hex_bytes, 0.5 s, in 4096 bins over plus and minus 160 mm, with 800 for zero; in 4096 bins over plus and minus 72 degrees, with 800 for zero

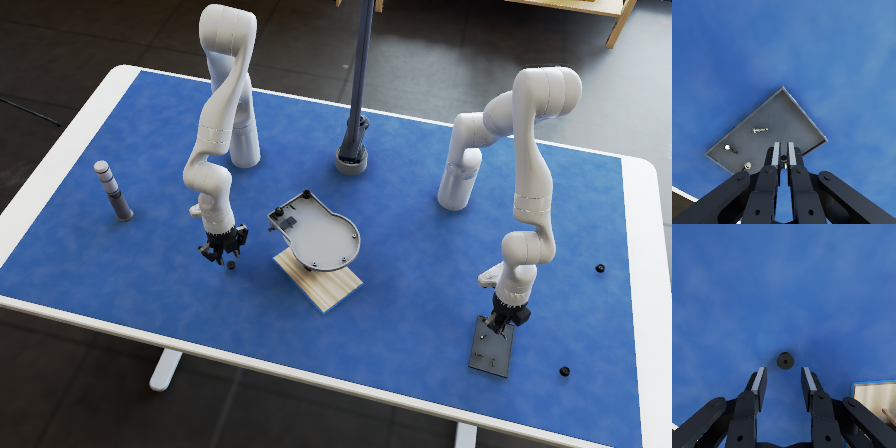R -268 1246 799, 0 100 -1, 81 0 58, 38. L 428 1255 603, 6 99 -9, 85 0 53, 7. Camera 1309, 1 81 59, 100 -2 0

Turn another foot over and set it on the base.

7FF8008008008008008CBA7F64E3F982298A7E9EC5
